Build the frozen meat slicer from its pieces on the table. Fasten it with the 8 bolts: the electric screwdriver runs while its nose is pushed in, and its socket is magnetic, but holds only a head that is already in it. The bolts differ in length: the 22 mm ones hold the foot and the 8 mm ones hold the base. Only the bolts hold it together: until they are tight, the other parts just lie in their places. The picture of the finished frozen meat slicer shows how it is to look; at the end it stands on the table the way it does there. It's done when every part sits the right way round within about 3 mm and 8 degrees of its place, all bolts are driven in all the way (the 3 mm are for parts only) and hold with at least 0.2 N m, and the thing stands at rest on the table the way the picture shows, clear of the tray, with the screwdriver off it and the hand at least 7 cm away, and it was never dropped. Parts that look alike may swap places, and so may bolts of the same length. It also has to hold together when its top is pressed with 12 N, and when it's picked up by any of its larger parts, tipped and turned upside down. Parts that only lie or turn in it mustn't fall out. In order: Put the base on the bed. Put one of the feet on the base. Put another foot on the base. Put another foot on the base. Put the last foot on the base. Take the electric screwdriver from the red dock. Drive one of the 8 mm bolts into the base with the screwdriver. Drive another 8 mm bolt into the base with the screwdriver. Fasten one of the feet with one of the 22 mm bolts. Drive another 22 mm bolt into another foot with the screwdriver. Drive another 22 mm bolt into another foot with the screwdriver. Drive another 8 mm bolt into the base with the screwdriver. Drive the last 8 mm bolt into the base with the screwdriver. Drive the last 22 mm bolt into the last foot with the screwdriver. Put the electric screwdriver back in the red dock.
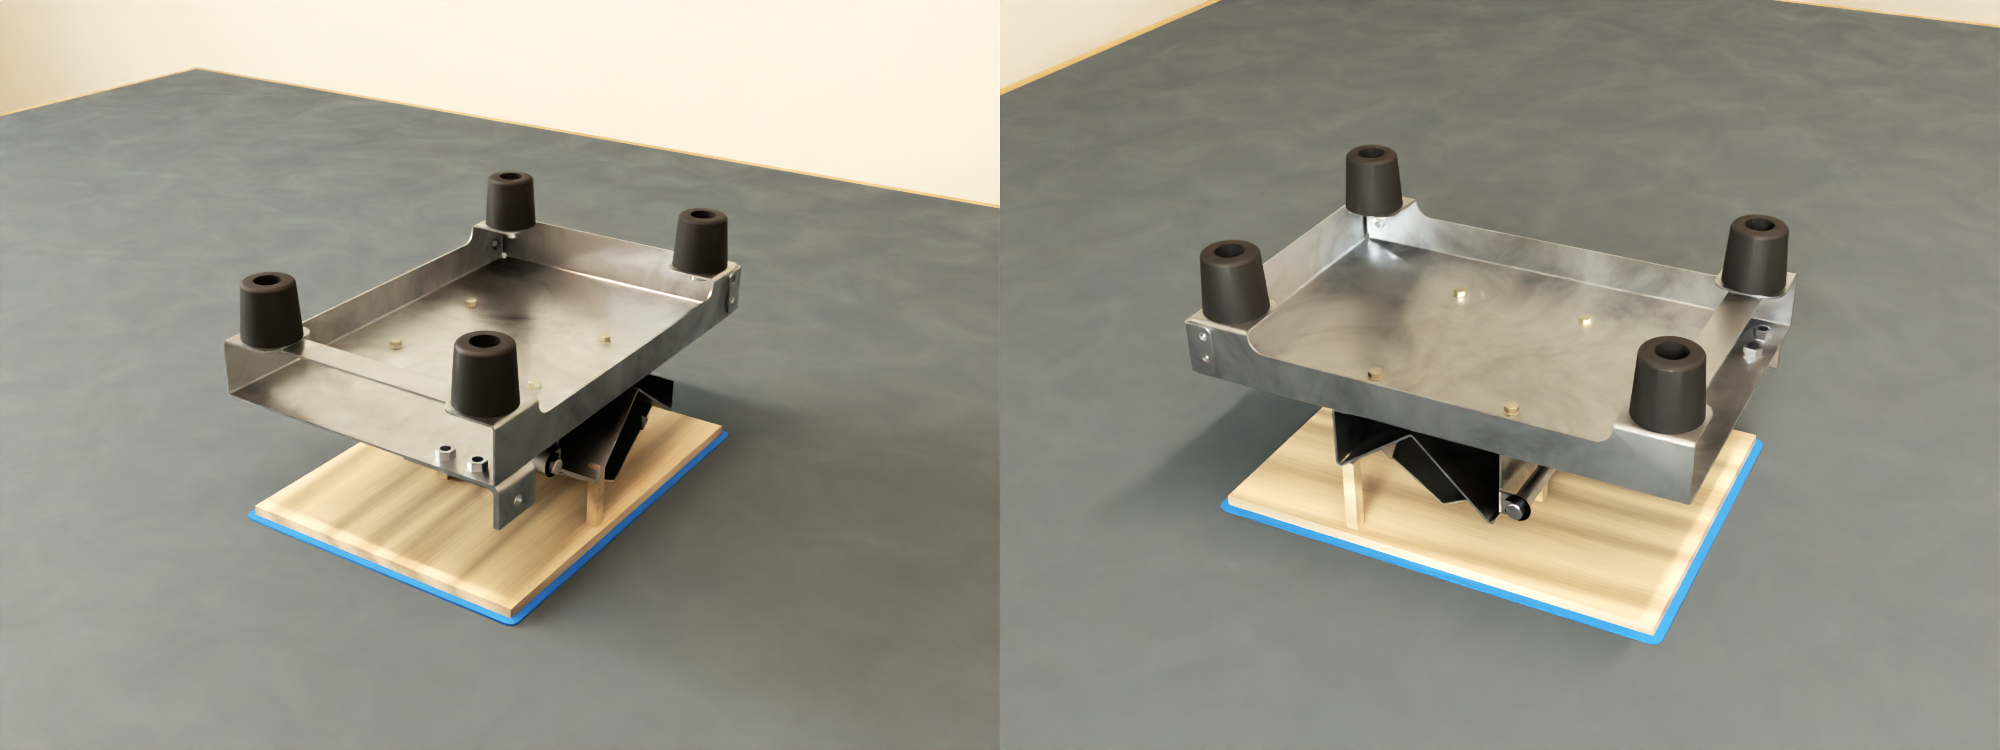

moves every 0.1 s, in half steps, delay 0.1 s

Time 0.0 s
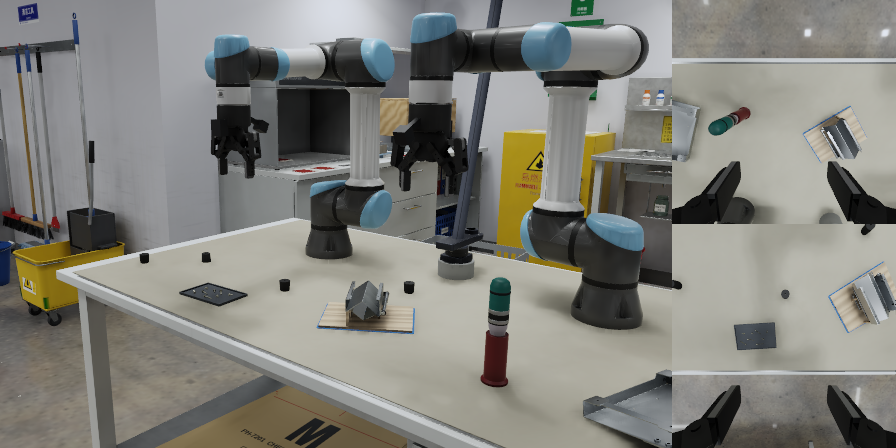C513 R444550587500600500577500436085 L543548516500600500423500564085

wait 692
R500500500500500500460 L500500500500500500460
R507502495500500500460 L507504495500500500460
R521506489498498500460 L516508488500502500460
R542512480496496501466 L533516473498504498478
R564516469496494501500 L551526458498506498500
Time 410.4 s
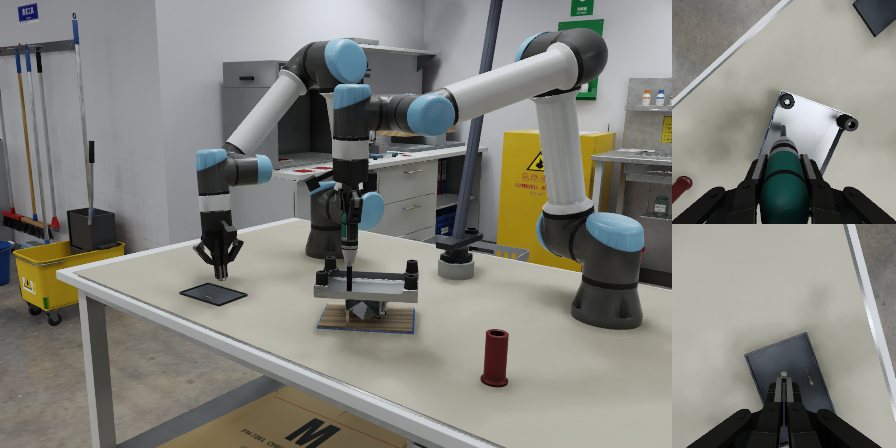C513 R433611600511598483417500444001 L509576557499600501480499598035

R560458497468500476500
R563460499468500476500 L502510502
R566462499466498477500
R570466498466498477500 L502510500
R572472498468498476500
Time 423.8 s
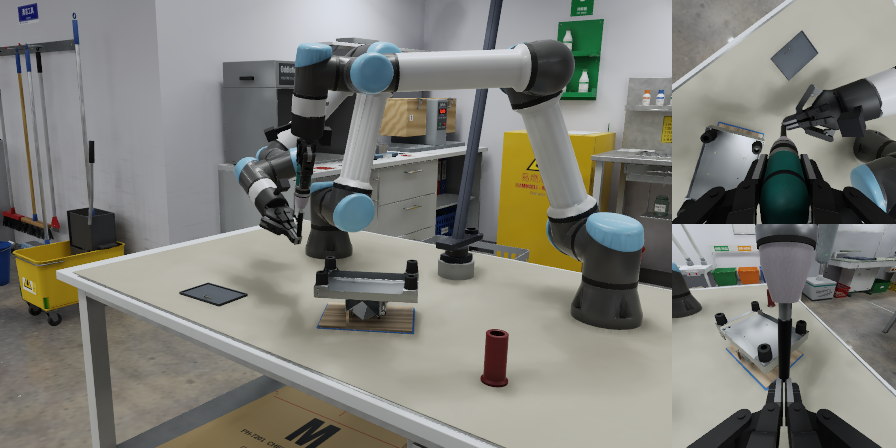C513 R477590599550547428418500443002 L482554590490598518481481596035

R500500500500500500500
hold
L500494500
L502488498498500500500
R498498502 L513478492
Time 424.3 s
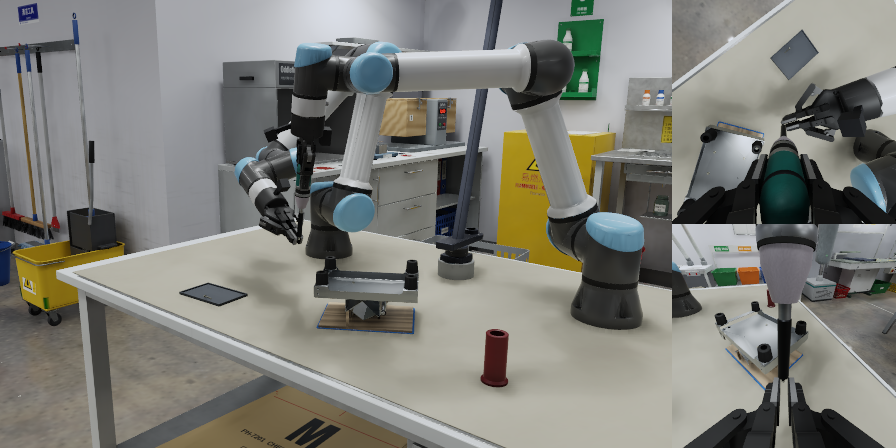C513 R477590599550547427418500443008 L482554590490598518481481596035

R495496507 L530468486498500498500
R490492514500498502500 L551466477495500497500
R485490520499494506500 L573474471493500495500
R481488521496488513500 L586488467491500495500
R480490519495482519500 L591504469491500495500
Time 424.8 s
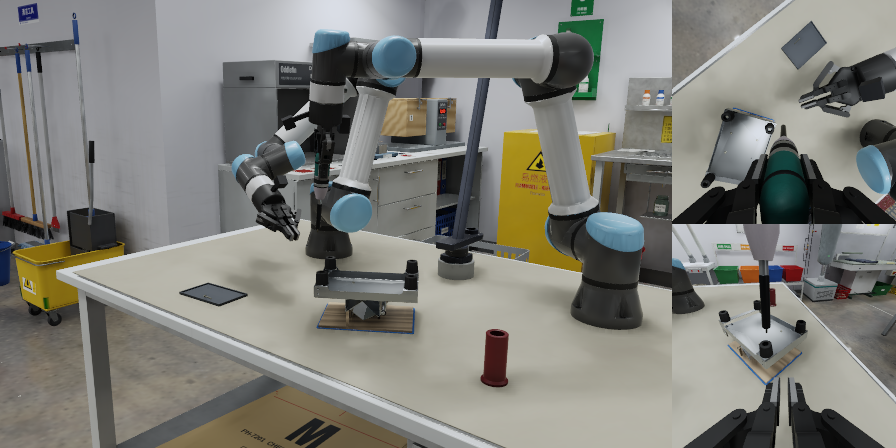C513 R474588603551548429420495440008 L498547584493599513480486597035

R480494515493478525500 L591524471491500493500
R479498511494478527500 L585538472491500493500
R477502507494476527500 L577552475491500493500
R475502506492476529500 L570562478491500495500
R475502506492476529500 L558568484491500495500
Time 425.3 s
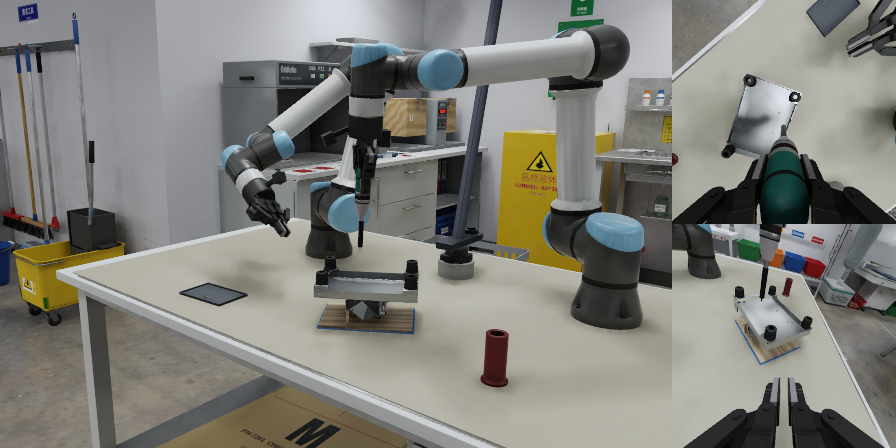C513 R468587606552556436439472426008 L520559577498600505480495598035

R475502506494476529500 L543562488493500497500
R476504503494476527500 L527548492495500497500
R476504501492476527500 L514528496
R476504501492474527500 L506512499498500498500
R476506501493472525500
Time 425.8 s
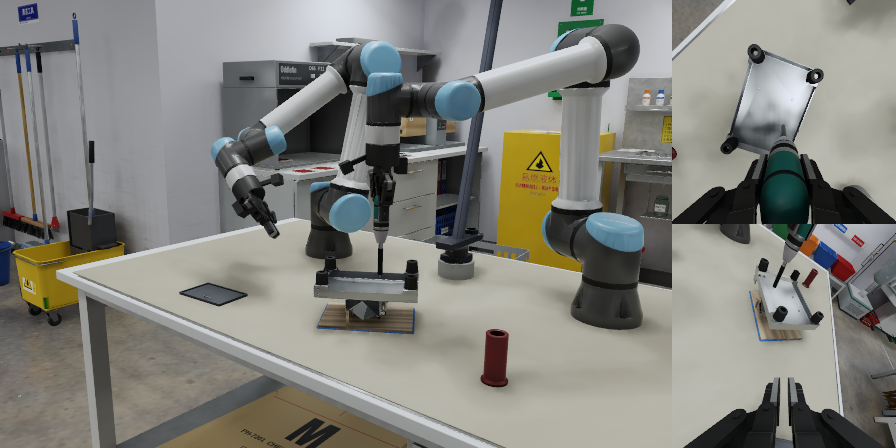C513 R461588607550565443468453418008 L527571575500600501480499598035

R478506499493472523500
R477506497491474523500
R477508497492474525500
R477508495493472525500
R477508495493472525500 L500500500
